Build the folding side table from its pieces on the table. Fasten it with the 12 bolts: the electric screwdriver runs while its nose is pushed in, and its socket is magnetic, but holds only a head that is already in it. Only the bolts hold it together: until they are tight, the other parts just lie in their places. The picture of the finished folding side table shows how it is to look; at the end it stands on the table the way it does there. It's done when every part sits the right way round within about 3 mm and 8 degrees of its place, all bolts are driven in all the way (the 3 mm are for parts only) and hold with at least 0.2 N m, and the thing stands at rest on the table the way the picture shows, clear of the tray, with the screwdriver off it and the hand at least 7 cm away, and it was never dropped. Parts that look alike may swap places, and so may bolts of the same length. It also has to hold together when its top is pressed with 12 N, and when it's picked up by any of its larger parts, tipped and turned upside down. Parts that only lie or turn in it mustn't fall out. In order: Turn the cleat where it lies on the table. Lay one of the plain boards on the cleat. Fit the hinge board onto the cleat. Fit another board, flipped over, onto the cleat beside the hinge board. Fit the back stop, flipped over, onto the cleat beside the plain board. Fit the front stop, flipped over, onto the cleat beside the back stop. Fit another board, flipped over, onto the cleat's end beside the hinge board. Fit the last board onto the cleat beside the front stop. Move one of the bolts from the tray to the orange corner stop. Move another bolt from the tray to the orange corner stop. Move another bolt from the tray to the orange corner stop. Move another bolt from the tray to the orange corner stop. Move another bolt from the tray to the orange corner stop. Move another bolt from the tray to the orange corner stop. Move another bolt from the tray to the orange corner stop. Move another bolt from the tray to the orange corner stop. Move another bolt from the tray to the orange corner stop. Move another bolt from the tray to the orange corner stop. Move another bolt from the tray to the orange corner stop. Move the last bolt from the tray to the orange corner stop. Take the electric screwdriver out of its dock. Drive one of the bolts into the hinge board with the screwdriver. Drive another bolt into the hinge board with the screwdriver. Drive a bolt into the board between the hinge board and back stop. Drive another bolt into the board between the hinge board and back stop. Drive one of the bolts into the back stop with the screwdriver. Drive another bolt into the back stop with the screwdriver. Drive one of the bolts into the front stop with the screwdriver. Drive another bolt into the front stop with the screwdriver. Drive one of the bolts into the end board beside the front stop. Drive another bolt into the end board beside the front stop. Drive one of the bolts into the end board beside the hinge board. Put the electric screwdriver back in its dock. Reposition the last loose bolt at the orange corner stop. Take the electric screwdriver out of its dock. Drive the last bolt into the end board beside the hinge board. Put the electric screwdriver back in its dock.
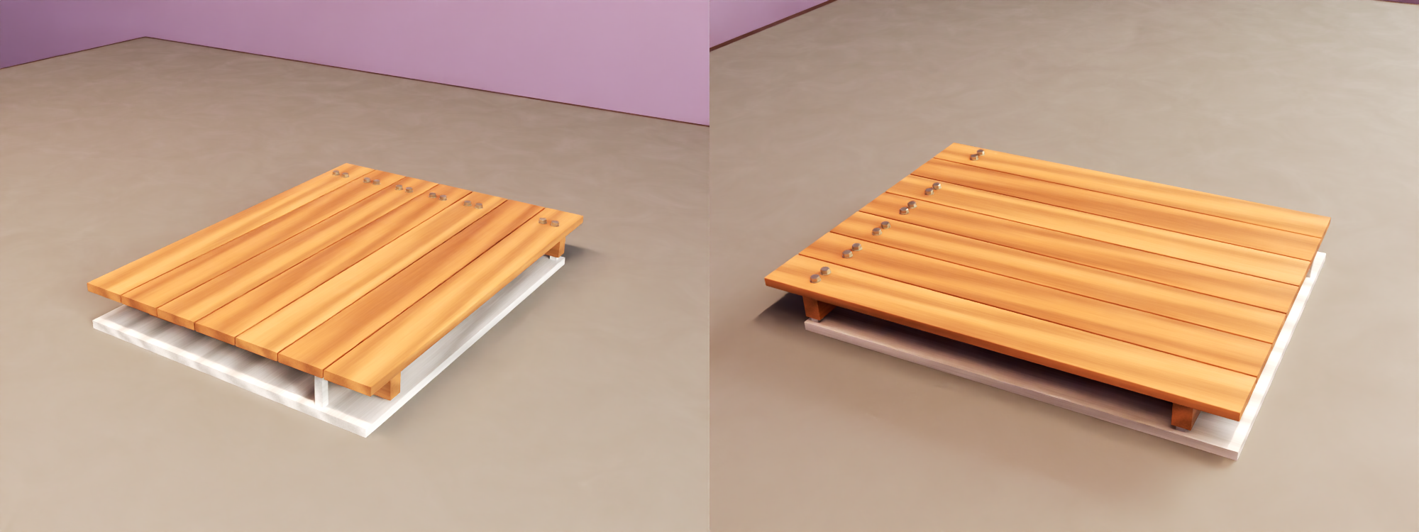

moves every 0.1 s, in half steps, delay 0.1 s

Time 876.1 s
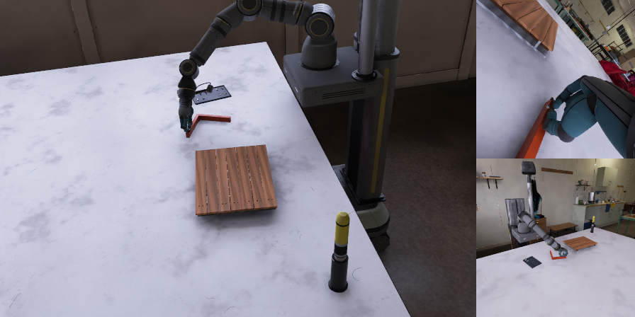C538 R437764639498599489477489403001t515529590i515547591m506537553e496679707

hold
hold
hold
hold
hold
hold
hold
hold
Rt501497502
hold
R500502502
Rt500497501
hold
hold
hold
hold
Rt500498502
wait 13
R500500500
R500496500t500495502i500503500
R502484500t499494501i499504500m500499504
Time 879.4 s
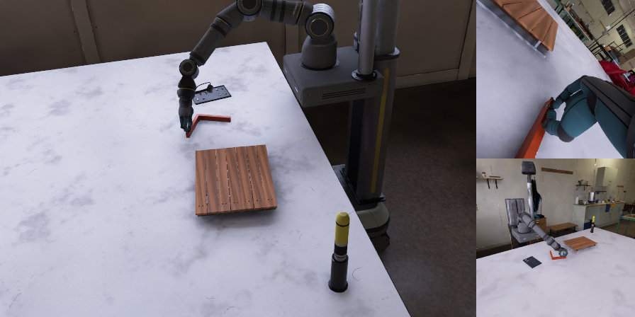C538 R437764639498599490477489403001t516529590i515547591m506537553e496679707

R504470500502502500500t499494501m500499506
R510454505m500499507
R515448515502506500500t500502500m500500505
R523454539500514496500t500504499m500501503
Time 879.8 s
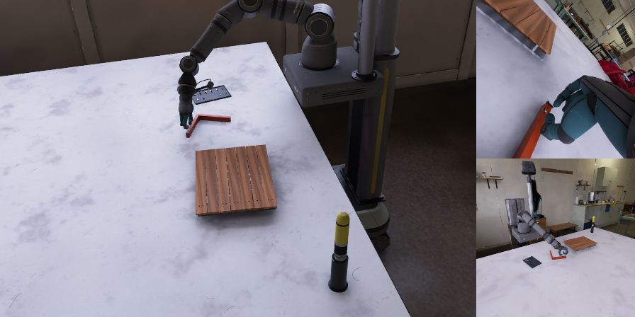C538 R438759639498600490477490403008t515523591i515551591m506536559e497676707

R528466562498524494500m500500502
R532482590497532490500m500500501
R533494606499538488500
R536500614499540486500
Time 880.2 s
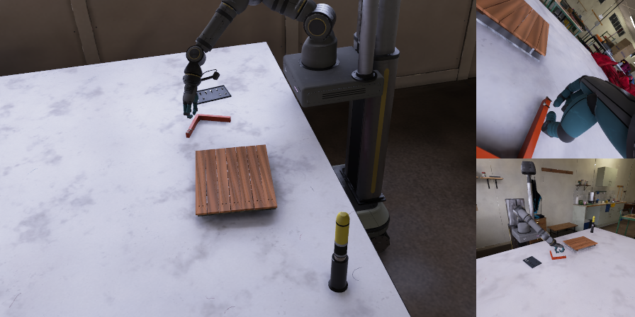C538 R442754648499599490465490407004t515527590i515552591m506536562e501667714

R536502616499542486500
R534502618499544486500
R534502618501544486500
R534502620501544486500
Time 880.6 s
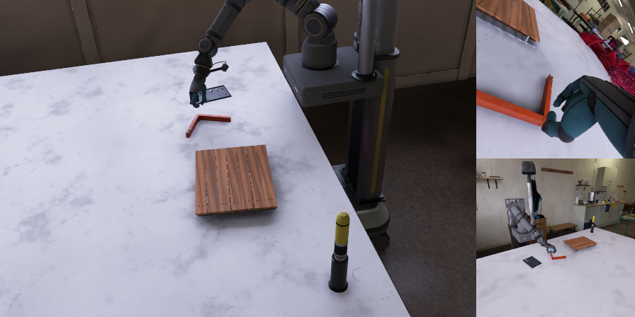C538 R449754668504599488441493419004t515527590i515552591m506536562e511660727

R536502622501544486500
R537502624501546486500
R536502622501546486500
R534502622501546484500
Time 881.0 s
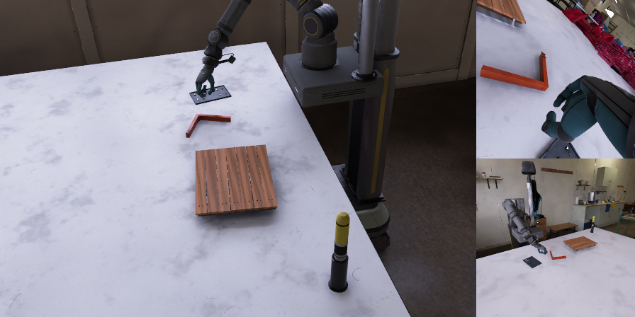C538 R454755684508599487425498433004t515527590i515552591m506536562e517656733

R534504618501546484500
R530510610501542486500
R526516594501536488500
R521520569499526490500
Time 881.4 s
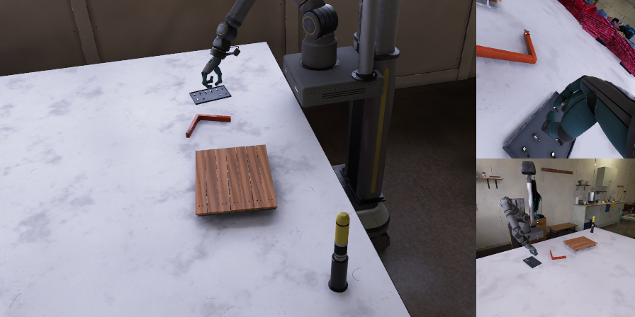C538 R459755702512598485412504453004t515527590i515552591m506536562e526652738

R513518545500516494500
R506512524500508496500
hold
hold
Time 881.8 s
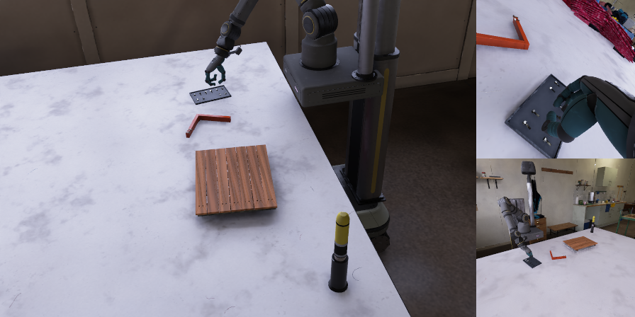C538 R461758709515598483408507462004t515527590i515552591m506536562e528652740

R500500500
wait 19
R502506496
R503512492
R507526487
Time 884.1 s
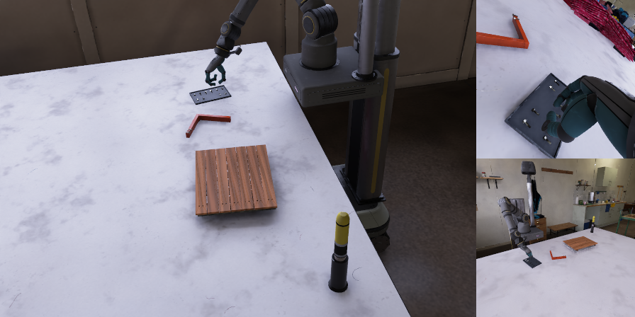C538 R462759709515598484408507462004t515527590i515552591m506536562e528653740

R509538483
R507544485
R507542487
R504534494
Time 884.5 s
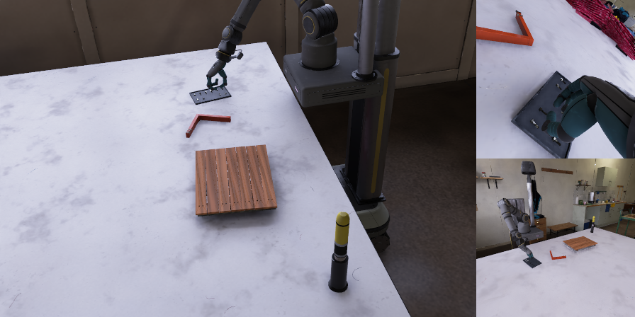C538 R463763707515598483408507462004t515527590i515552591m506536562e526656742

R502524496
R500514498
hold
hold
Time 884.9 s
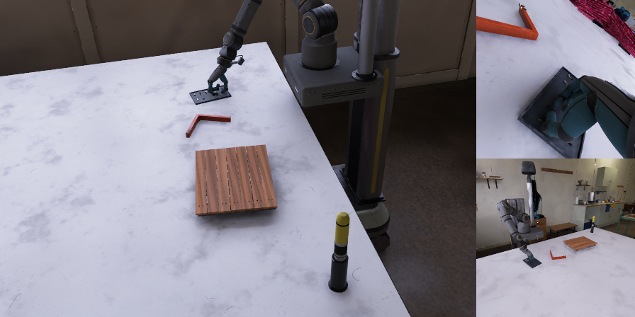C538 R463768706515598484408507462004t515527590i515552591m506536562e524659744

Ri500501501
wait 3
R500502500
hold
hold
Ri499501501
hold
hold
Rt499504500i500496501
hold
Rt500504500i501495500
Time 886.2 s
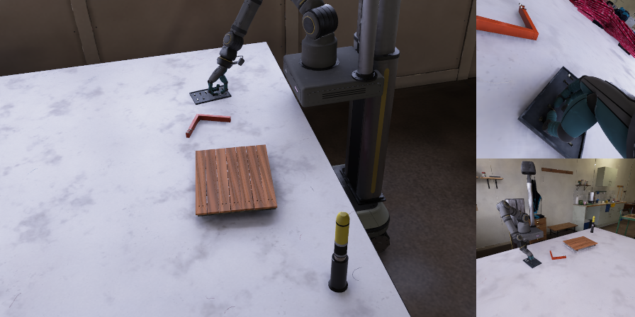C538 R463768706514598484408507462000t514530590i515549592m506536562e524659744

R500500500t500503500i500495500
Rt500503500i500495500
R500500500t500503500i500496500
Rt500504500
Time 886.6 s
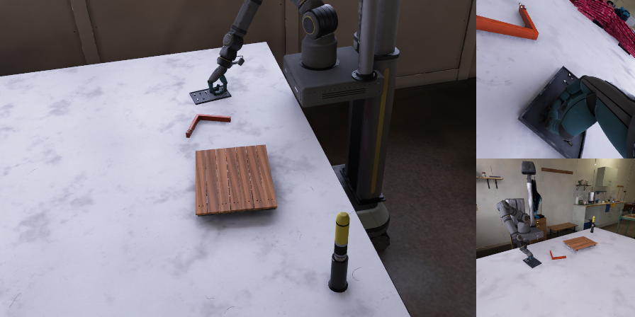C538 R463768706515598484408507462000t514533591i516544592m506536562e524659744

R500502500t500501499i500498499
Rt501503497i501496497m500500498
Rm500500497
Rt501504498i501495497
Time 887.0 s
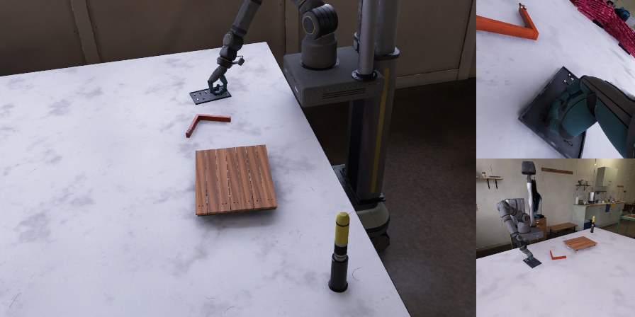C538 R463768706515598484408507462000t515533590i516544592m506536561e524659744

Rm500500497
hold
Rm500500497
hold
Rm500500497
R500498500
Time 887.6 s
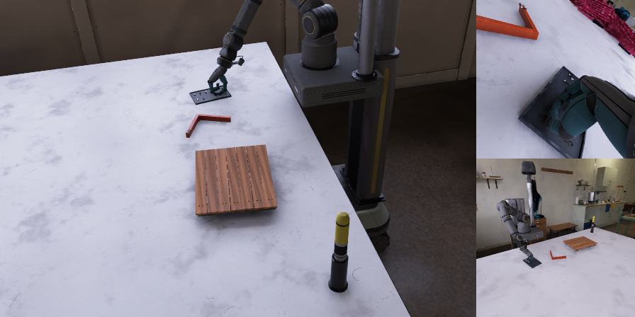C538 R463768706515598484408507462000t515533590i516544592m506536556e524659744

R500492500m500500498
R500478500m500501498
R500464500
R500454500
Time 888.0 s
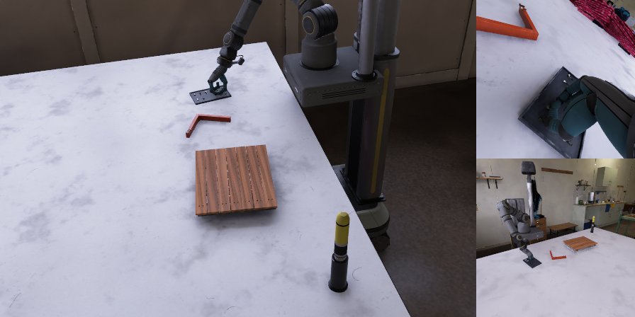C538 R463766706515598484408507462000t515533590i516543592m506537553e525657743

R500454500
R498464502
hold
hold
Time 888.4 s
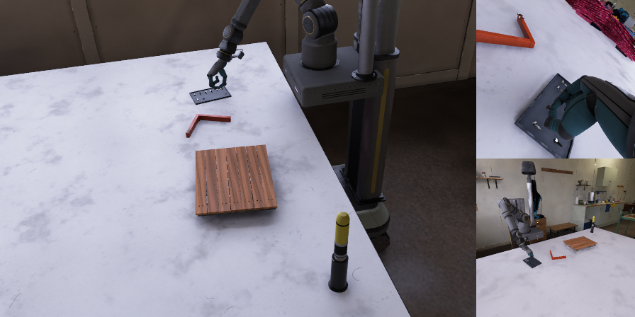C538 R463760707515598484408507462000t515533590i516543592m506537553e527653741

hold
hold
R500500500
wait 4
R497494492500496502500e504502506
R493486480500492504500
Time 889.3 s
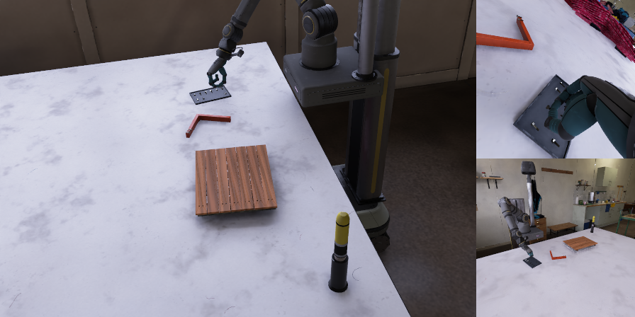C538 R463759707515598484408507462000t515533590i516543592m506537553e528652740

R485474457500482506500
R475462434501472510500
R468462410499462512500t500504498
R463470396499454514500
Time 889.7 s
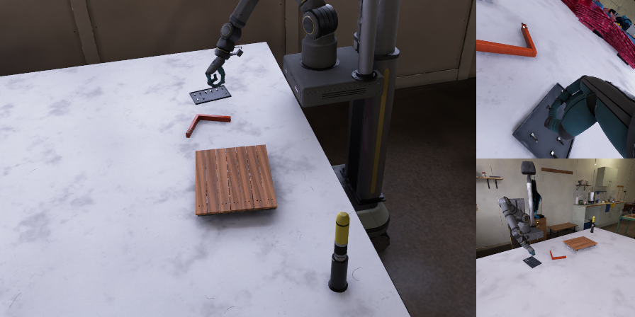C538 R461755700513598485412504453000t515533590i516543592m506537553e527652738

R460482384499450516500
R458492381499448516500
R458496379499448516500
R458498379499448516500
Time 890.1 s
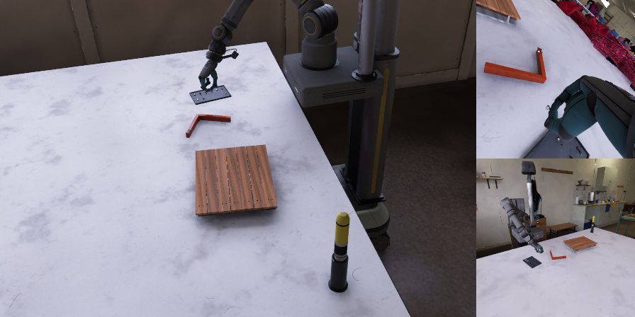C538 R455753683508599488427498431000t515533590i516543592m506537553e518655734

R458498377499450516500
R456498377499450516500
R455498375499450516500
R456498377499450516500
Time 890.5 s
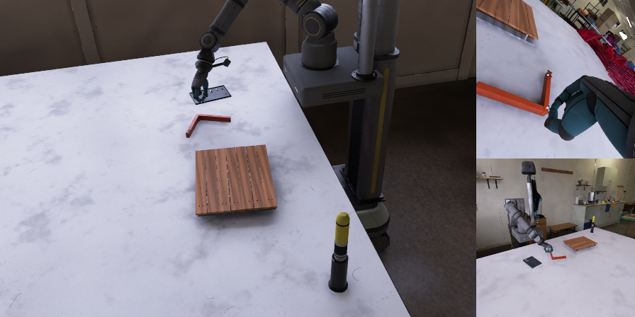C538 R448752664504599489449493414000t515533590i516543592m506537553e508662726

R460500386501456514500
R467506400501462512500
R477510427501472510500
R485512455
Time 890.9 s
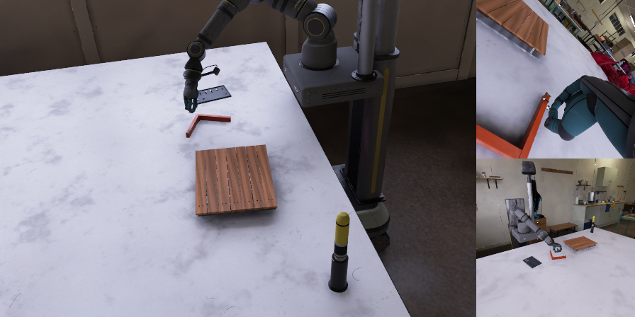C538 R441753647499599490471490405000t515533590i516543592m506537553e501670716

R493510478500490504500
hold
hold
hold
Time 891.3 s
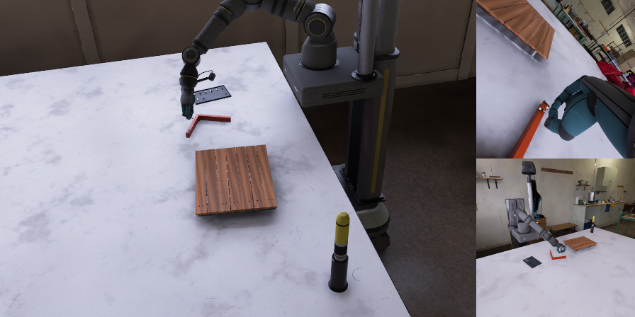C538 R440754643498599490477490403000t515533590i516543592m506537553e499672714

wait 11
R500504500
R502512498
R502526496
R502536494
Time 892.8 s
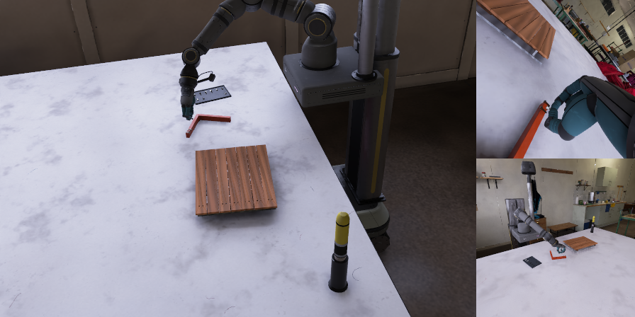C538 R440756643497599490478490403000t515533590i516543592m506537553e499673713

R500542496500502500500
R496538498
R496530500i501495497
R496518502
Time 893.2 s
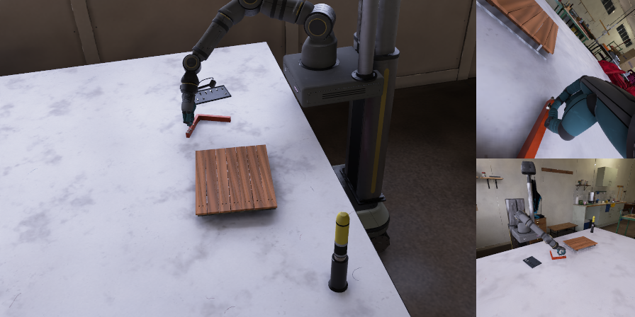C538 R440761642497599490477490403000t515533590i516543592m506537553e498676713

R498510502
hold
hold
hold
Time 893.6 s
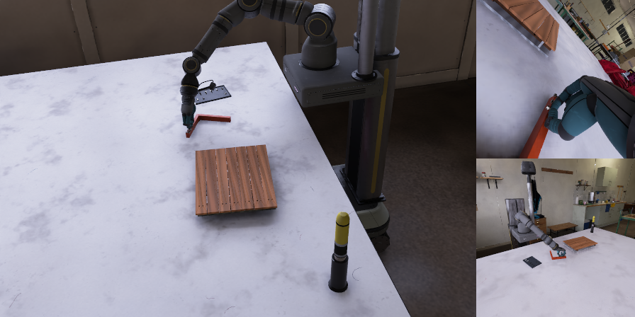C538 R439763642497599490477490403000t515533590i516543592m506537553e497678713

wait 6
R500500500
hold
R500502500
hold
hold
hold
R498502502
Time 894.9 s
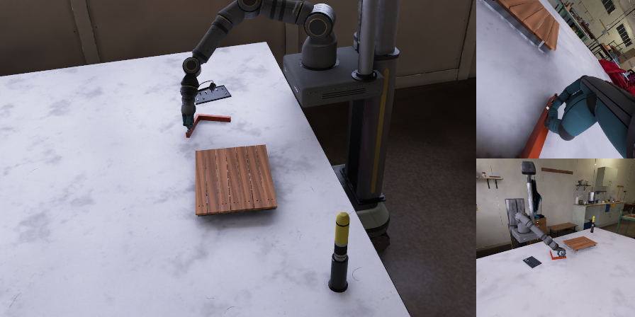C538 R439764642497599490477490403000t515533590i516543592m506537553e497679713

hold
R496502502
R494502502
hold
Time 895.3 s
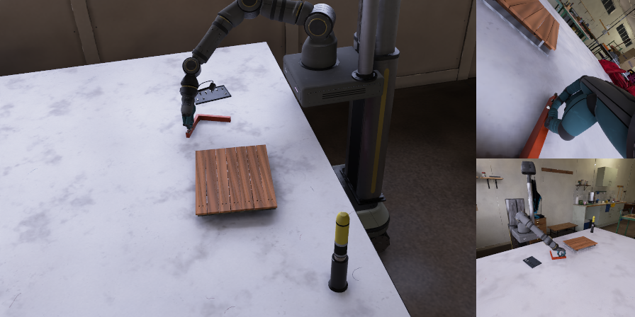C538 R439764642497599490477490403000t515533590i516543592m506537553e497679712

R492500503
hold
hold
Rt500502500i501498499
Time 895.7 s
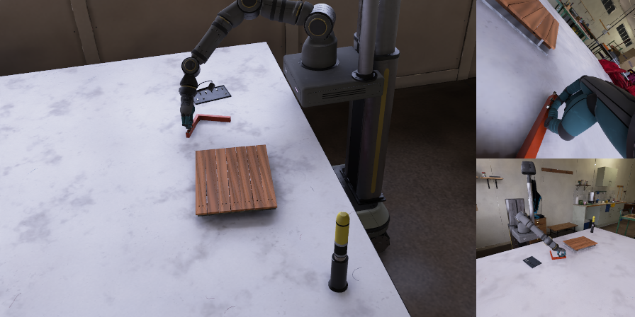C538 R438764642497599490477490403000t515533590i516543592m506537553e497679712

Rt499500500i500501500
Rt500499500
Rt500498500i500502500
Rt500497500i499503500
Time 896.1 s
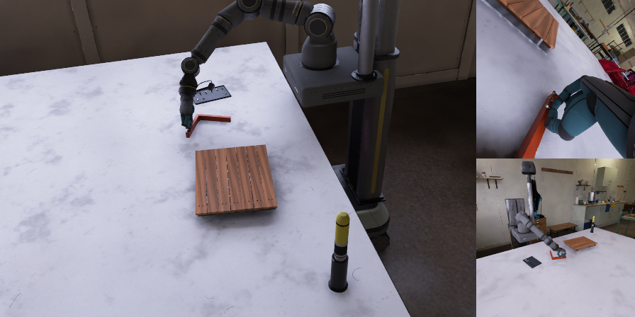C538 R438764643497599490477490403000t515532590i516545592m506537553e497679712

Rt500496500
Rt500496500
Ri500501500
Rt500497501
hold
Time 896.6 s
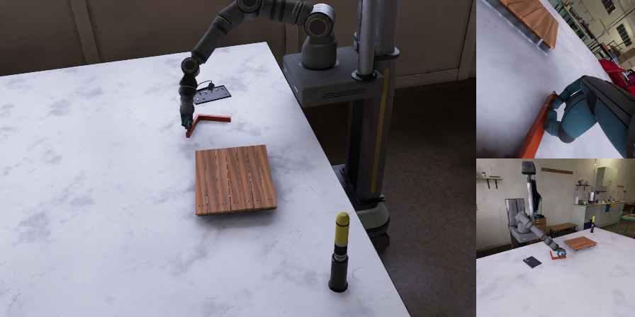C538 R438764642497599490477490403002t515528590i515547592m506537553e497679712

hold
hold
hold
hold
hold
Rt499499501
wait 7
Rt500500501
hold
hold
R500502500
Rt500499500
hold
hold
R500498500
R500494500t500497501i500503500
R502484500498500498500t500496501i499504500m500499504
R506472500m500500505
